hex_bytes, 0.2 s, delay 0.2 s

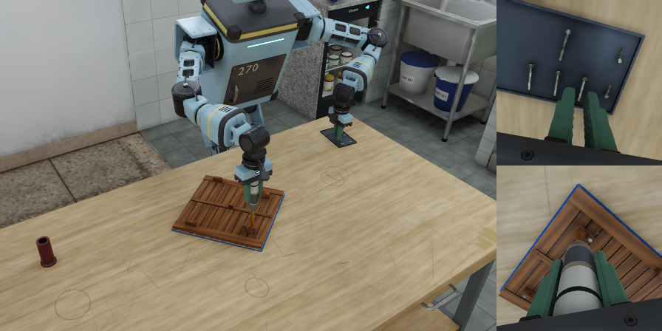R 39 972 1230, 1 100 -1, -82 0 -57, 31. L 415 1113 1838, 0 100 0, 47 0 -88, 12. Base. Camera 1143, 1 57 82, 100 -3 0

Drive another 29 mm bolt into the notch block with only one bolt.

7F3800800800800800FCB800800800800800800E49800800800
